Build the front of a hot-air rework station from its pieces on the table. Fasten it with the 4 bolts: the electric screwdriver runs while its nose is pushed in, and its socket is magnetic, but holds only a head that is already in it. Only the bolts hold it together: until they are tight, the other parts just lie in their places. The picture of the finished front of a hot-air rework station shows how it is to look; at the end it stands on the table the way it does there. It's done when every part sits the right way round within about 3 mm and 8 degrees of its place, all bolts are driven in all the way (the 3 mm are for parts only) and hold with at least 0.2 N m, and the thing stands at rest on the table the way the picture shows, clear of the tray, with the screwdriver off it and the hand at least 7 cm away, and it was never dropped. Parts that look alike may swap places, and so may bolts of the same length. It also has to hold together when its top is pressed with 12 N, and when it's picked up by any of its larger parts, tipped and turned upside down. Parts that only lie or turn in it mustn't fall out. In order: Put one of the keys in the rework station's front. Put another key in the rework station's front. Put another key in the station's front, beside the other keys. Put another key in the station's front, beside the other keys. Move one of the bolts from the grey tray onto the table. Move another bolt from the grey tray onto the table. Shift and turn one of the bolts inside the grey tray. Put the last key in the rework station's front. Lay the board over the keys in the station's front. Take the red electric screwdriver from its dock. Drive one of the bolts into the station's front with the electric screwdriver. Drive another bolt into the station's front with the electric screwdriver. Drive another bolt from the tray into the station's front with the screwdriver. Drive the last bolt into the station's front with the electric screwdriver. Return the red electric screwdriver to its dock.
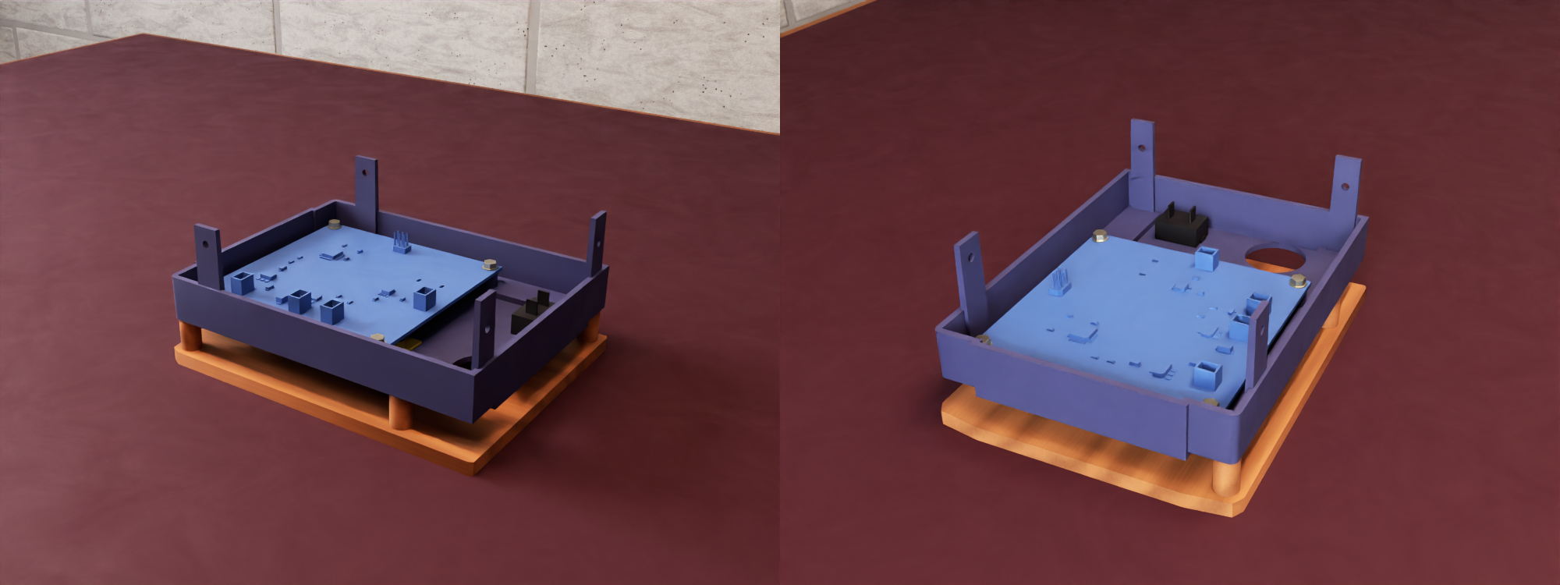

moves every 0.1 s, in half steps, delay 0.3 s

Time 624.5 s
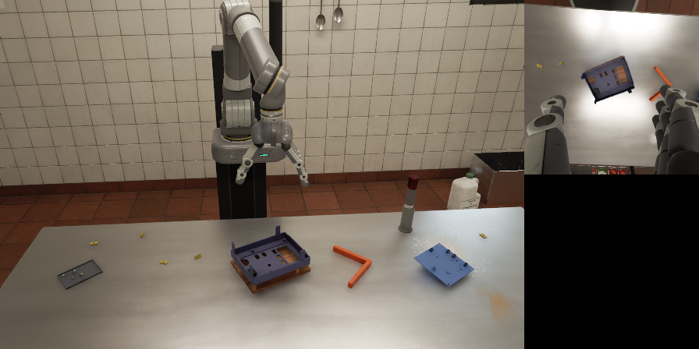C528 R503646519500600499600500506152t500408676i530590678m500590678r470590678e477550610

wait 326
R503500501 B500500503
R510500502500498500500 B500500510
R520500504500496500500 B500500519
R528500509500494500500 B500500526
R531500510500494500500 B500500533
R531498510500494500500 B500500540
R529500511500494500500 B500500547
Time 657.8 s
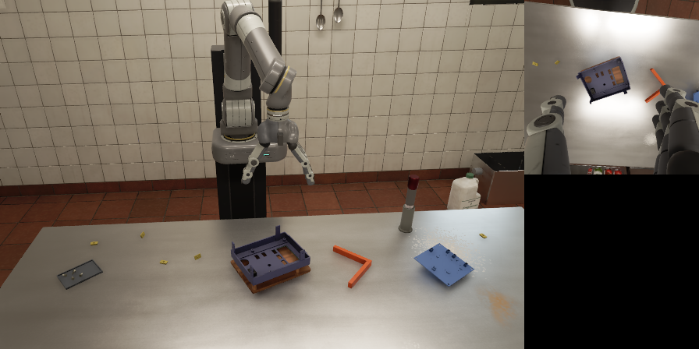C528 R511646521500600500599500512152t500408676i530590678m500590678r470590678e480550611

R528500513500494500500 B500500553
R526500514500494500500 B500500559
R524500513500494500500 B500500564
R521500512500494500500 B500500568
R517498512 B500500571
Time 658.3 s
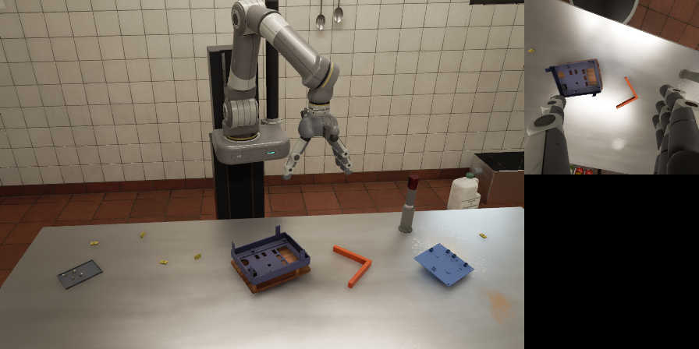C528 R543646534500600500594500535152t500408676i530590678m500590678r470590678e491550614

R515498513500496500500 B500500575
R512500512 B500500578
R509500511500498500500 B500500580
R507500510499498498500 B500500581
R503500507499498498500 B500500581
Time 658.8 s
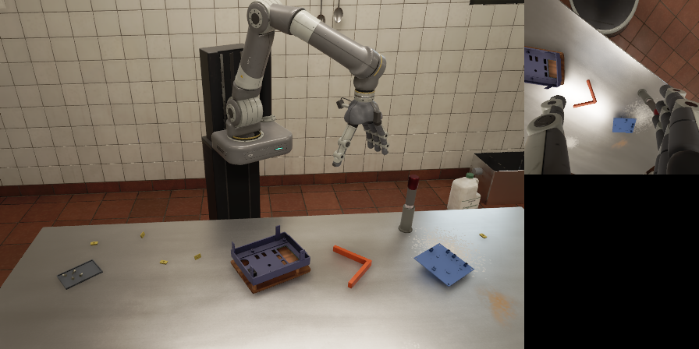C528 R579646563500600500578500563152t500408676i530590678m500590678r470590678e504551621

B500500581
B500500580
R499500498 B500500579
R497498495 B500500575
R497498488500502500500 B500500572
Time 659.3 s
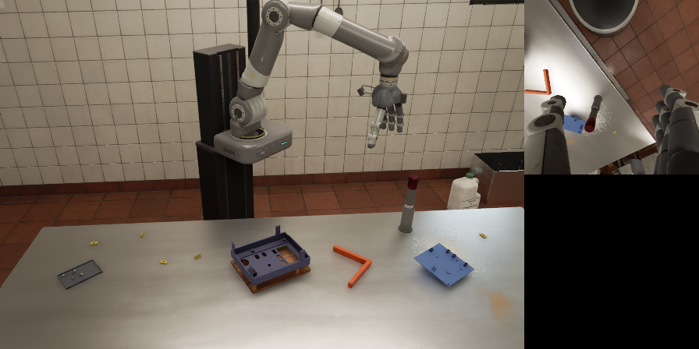C528 R605646604500600500553500585152t500408676i530590678m500590678r470590678e514550634

R495500485 B500500568
R497500484500504500500 B500500563
R498500481500504500500 B500500558
R496500478500504500500 B500500552
R497500475500504500500 B500500546
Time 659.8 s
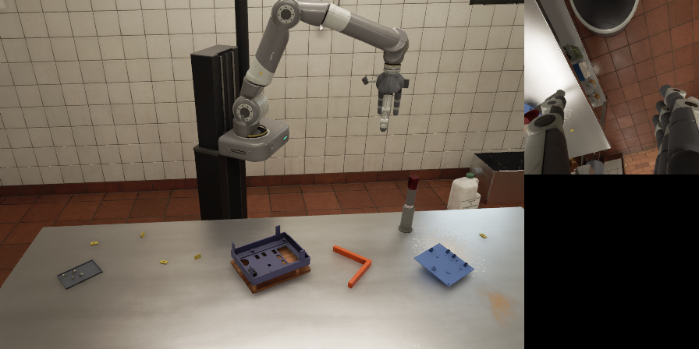C528 R615646640500600500529500596152t500408676i530590678m500590678r470590678e520550646

R499500474500506500500 B500500539
R500500471500506500500 B500500533
R499500470500506500500 B500500526
R498500468500506500500 B500500518
R500500467500506500500 B500500509
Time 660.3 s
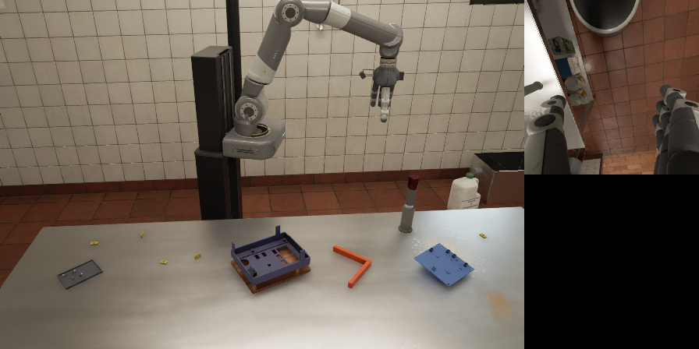C528 R616646660500600499516501599152t500408676i530590678m500590678r470590678e521550653

R501500464500508500500 B498500503
R500500467 B490500500
R497498479500504500500 B477500499
R495496489 B463500500
B452500500
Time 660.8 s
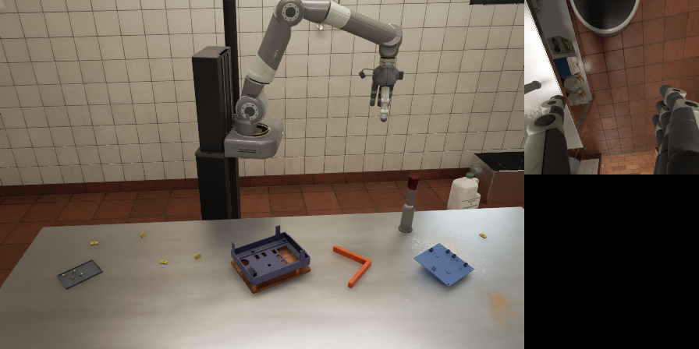C528 R616646658500600499517501598152t500408676i530590678m500590678r470590678e519550653

B445500500
R498500501 B442500500
B441500500
B442500500
B448500500
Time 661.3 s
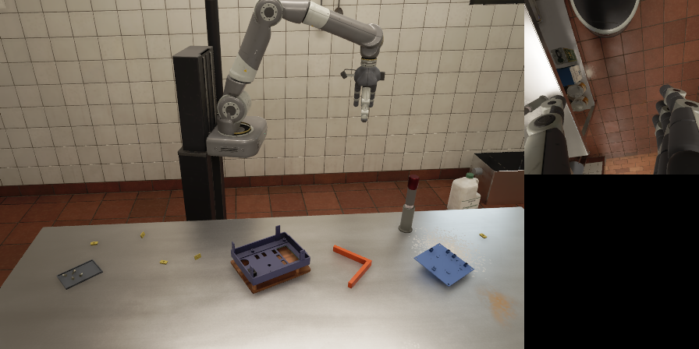C528 R591646660500600499519501598152t500408676i530590678m500590678r470590678e493550658

B457500500
B468500500
B482500500
B494500498
R506502493500502500500 B500500492
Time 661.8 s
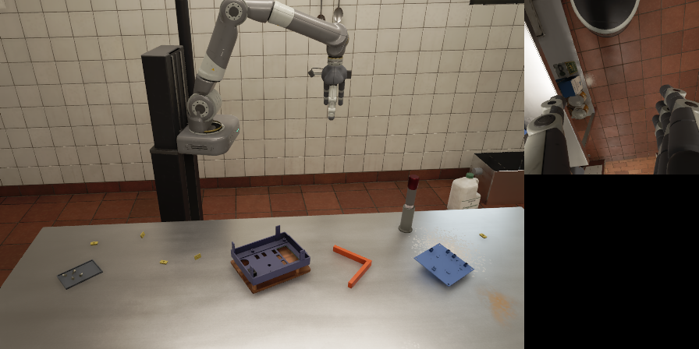C528 R564646666501600499518501598152t500408676i530590678m500590678r470590678e467550663

R502500479500504500500 B501500481
R495498465502508499500 B500500469
R494500454502510499500 B500500459
R494500454501508502500 B500500450
R494500459501508502500 B500500442
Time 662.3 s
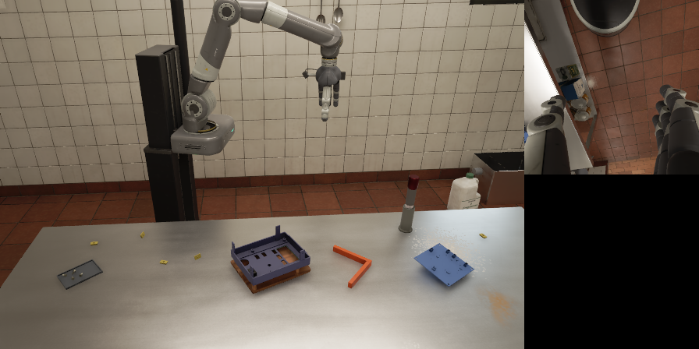C528 R561646658501600499525501597152t500408676i530590678m500590678r470590678e465550660

R491500462500508500500 B500500435
R489500466499506498500 B500500430
R489500472500506500500 B500500426
R489500481500506500500 B500500423
R492500488 B500500423
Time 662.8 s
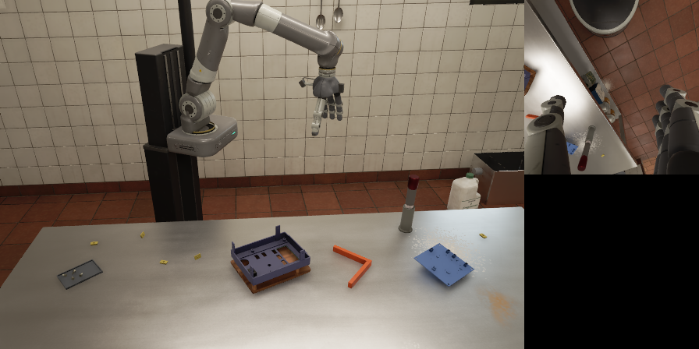C528 R550646616500600500552500585152t500408676i530590678m500590678r470590678e460550647

R496498495 B500500425
R501498502 B500500428
R505500506500498500500 B500500433
R510500513 B500500439
R516500517500496500500 B500500446
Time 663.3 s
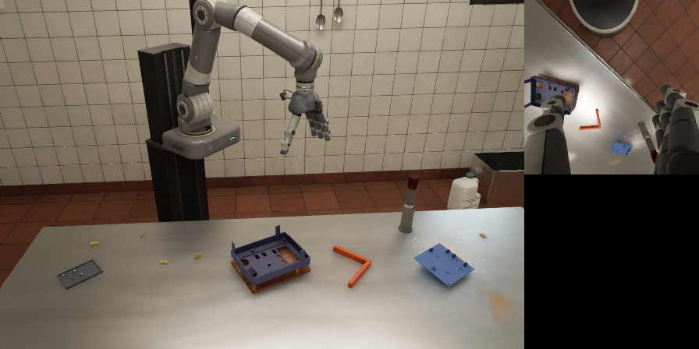C528 R526646576500600500577500564152t500408676i530590678m500590678r470590678e451550635

R523500520500494500500 B500500455
R526500523500492500500 B500500465
R530500528498492501500 B500500475
R533500529498492501500 B500500486
R537500532500490500500
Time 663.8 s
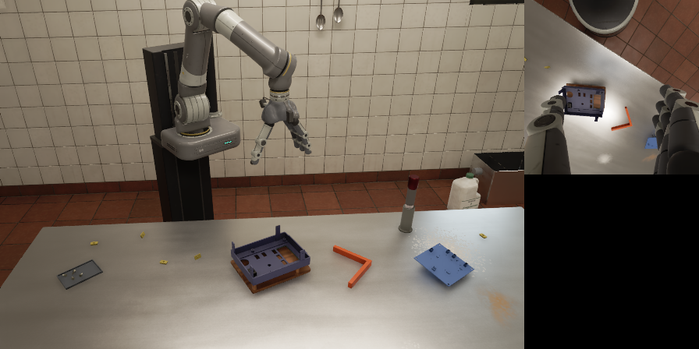C528 R508646559500600500586500550152t500408676i530590678m500590678r470590678e444550630

R533500529500490500500
R523500520500494500500
R511500510
hold
R501500502
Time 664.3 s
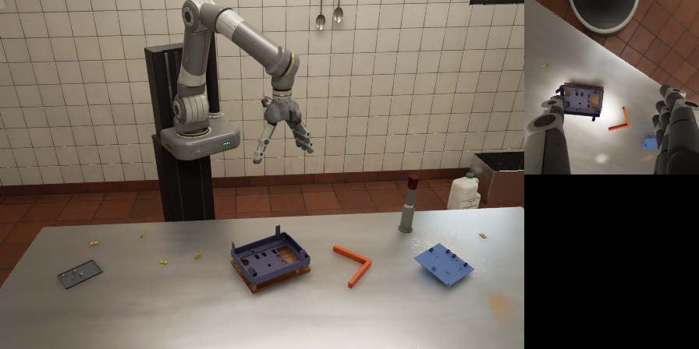C528 R513646563500600499584500554152t500408676i530590678m500590678r470590678e445550630

hold
hold
R499500498
hold
R500500500
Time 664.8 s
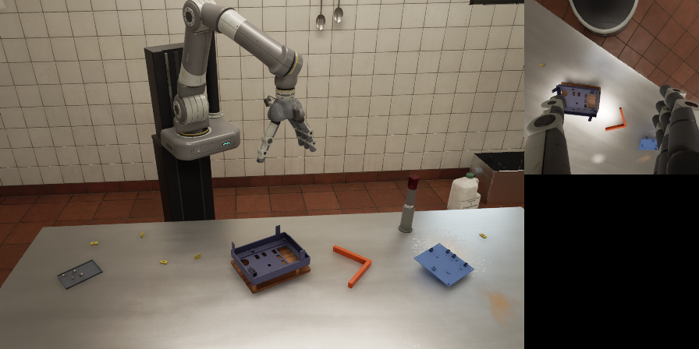C528 R514646564500600499584500555152t500408676i530590678m500590678r470590678e446550631

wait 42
Ri500502499r500502499
Ri500510495r500510495
Ri500520490r500520490
Ri500523487r500523487
Ri500524484r500524484
hold
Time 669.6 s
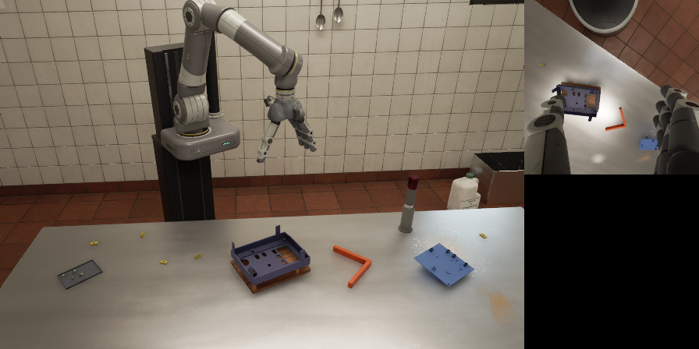C528 R514646564500600499584500555152t500408676i530596675m500590678r470596675e446550631

Ri500509492r500509492
Ri500503497r500503497
Ri500502498r500502498
Ri500503497r500503497
Ri500505496r500505496
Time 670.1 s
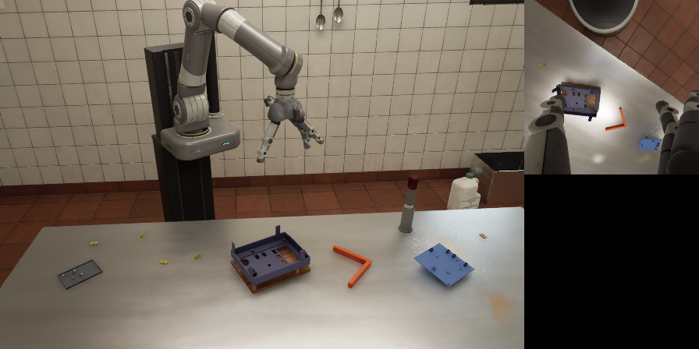C528 R514646564500600499584500555152t500407676i530623659m500590678r470623659e446550631

hold
Ri500503497r500503497
hold
hold
hold
hold
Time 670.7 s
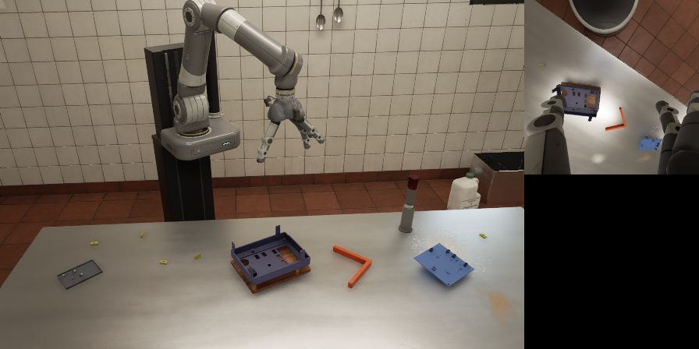C528 R514646564500600499584500555152t500407676i530625656m500590678r470625656e446550631

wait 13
Rt500501500m500499500
R492506497500506500500t500503501i500499501m500496501r500499501
R478514490500518500500t500510504i500494505m500484505r500494505
R459524482499530498500t500519506i500493506m500470507r500493506
R442536474499542498500t500530507i500493506m500453505r500493506
R429542469499552498500t500523504i500492506m500466502r500492506
R424544464497556497500t500524501i500492506m500468497r500492506
R422546463497558497500t500512498i500492506m500489497r500492506
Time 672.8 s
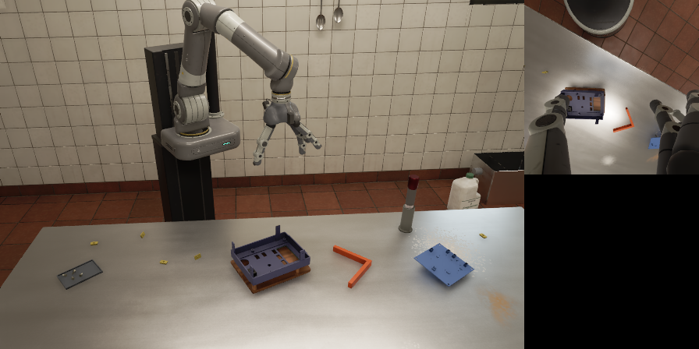C528 R508650561501600499592500539124t500420681i530620661m500568684r470620661e444550631

R422548465497560499500t500521494i500492505m500475488r500492505
R422550465499560498500t500524490i500492505m500484489r500492505
R423550467499558498500t500490494i500516488m500522498r500516488
R421548466497558499500t500486497m500530503
R421546466497558499500t500493499m500522502
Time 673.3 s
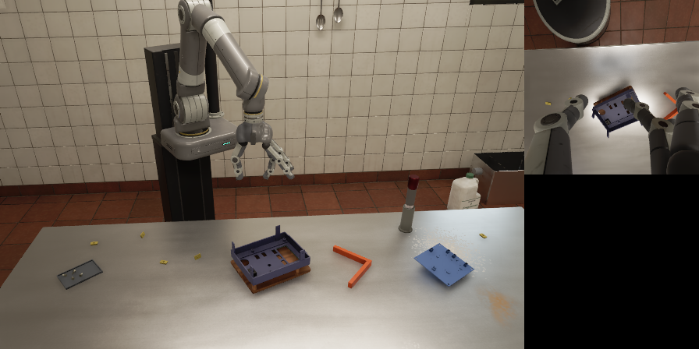C528 R486664552501600497599498484046t500452680i530608670m500522677r470608670e440550629

R420546464497558499500t500512498i500502498m500493497r500502498
R422546463497558499500t500525496i500496504m500471492r500496504
R424548464497558499500t500525495i500493506m500468491r500493506
R425548466497558497500t500525492i500492506m500468487r500492506
R424546464497558497500t500511495i500492506m500489494r500492506
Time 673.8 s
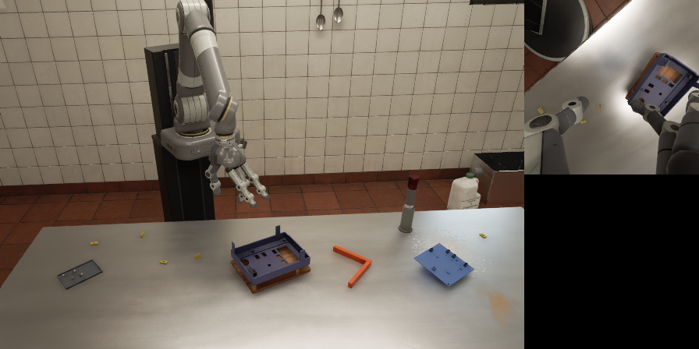C528 R464677542501600495574496432061t500454675i530623659m500538676r470623659e439552622

R422546463497558499500t500490498i500508493m500509493r500508493
R422546463497558499500t500482495m500510495
R423544463497560499500t500490489m500506496
R424546460497560499500t500498490m500499499
R424550460497558499500t500504495i500501499r500501499
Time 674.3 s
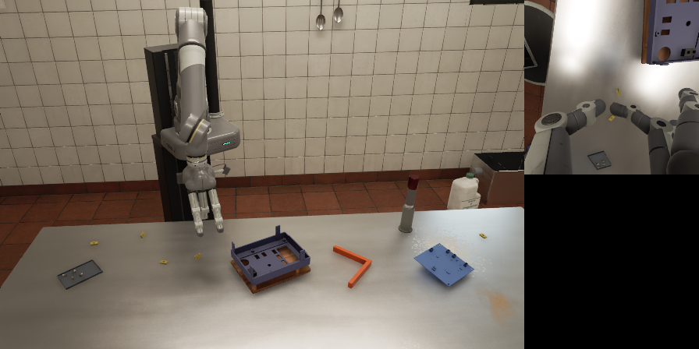C528 R442691532499600493525494403017t500472669i530619662m500513662r470619662e439558610

R425548462496556500500t500506499m500499500
R427542465496554500500
R444540475497540497500t500508500
R466544483497524499500t500507500
R483542492498512501500t500506500
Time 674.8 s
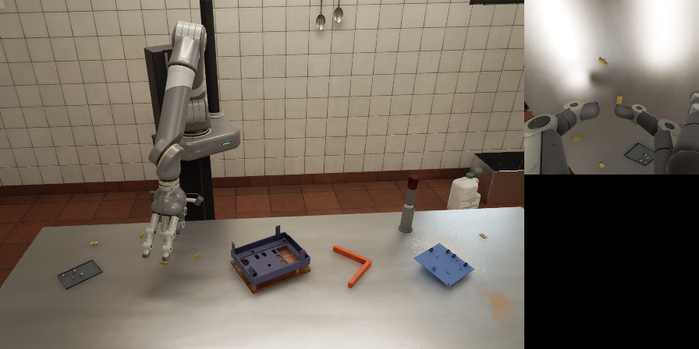C528 R420704521496600493468492406020t500471658i530625657m500515660r470625657e438568595

R496534502t500505500
R500518504t500505500
R501506502t500501499m500498499
Rt500503498i500496504m500494497r500496504
Rt500505496i500493506m500490495r500493506
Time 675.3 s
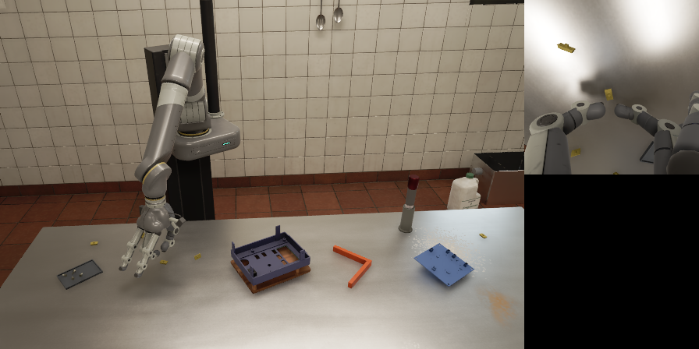C528 R413714518496600493452492413012t500479658i530625657m500515660r470625657e437574589

Rt500502500i500499501m500502501r500499501
Ri500503497r500503497
hold
hold
hold
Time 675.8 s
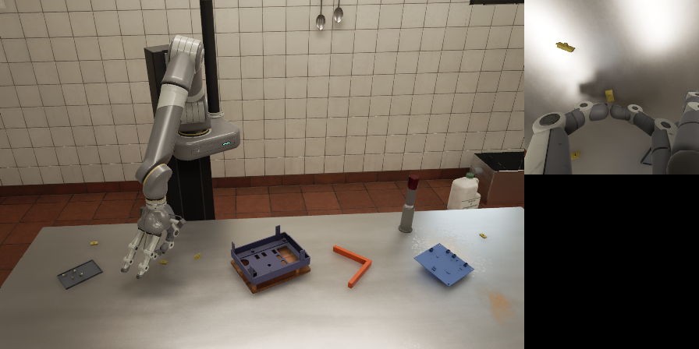C528 R414715518496600493452491413003t500484656i530621660m500510658r470621660e437574589

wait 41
R500502500500502500500
R504508498500504500500
R507514497500508500500
R507518497500508500500
R505518497500508500500
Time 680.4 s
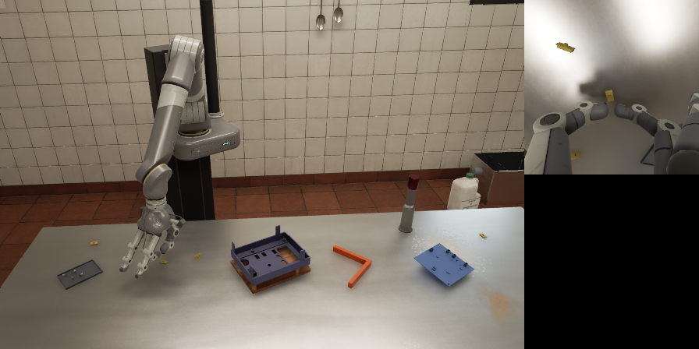C528 R414715518496600493451491413008t500483657i530625657m500514660r470625657e438575588

R504514498
R502510499
R500510500
R500508500
R500504500
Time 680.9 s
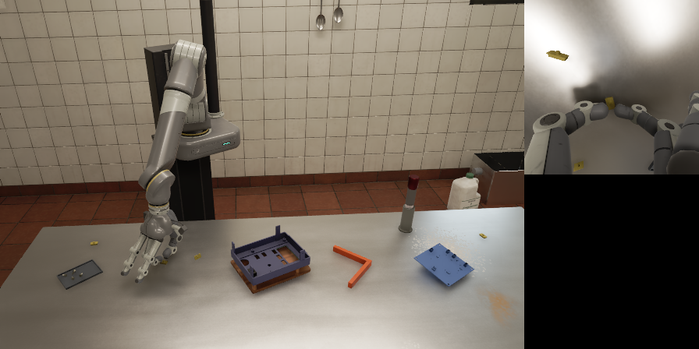C528 R415720518495600493446492416008t500483657i530625657m500514660r470625657e439578586

hold
Rt500504500m500496500
Rt500505500
R500500500t500505500m500495500
Rt500504500m500495500
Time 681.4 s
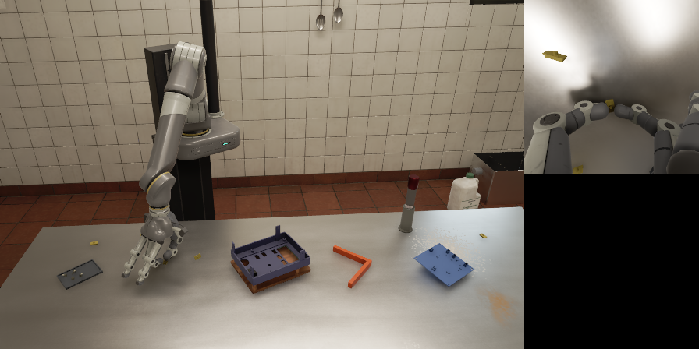C528 R415721518495600493446492416007t500484657i530625657m500514660r470625657e439578585

Rt500504500
Rt500499500m500499499
Rt500500499i500496503m500498498r500496503
Rt500501499i500494505m500497498r500494505
hold
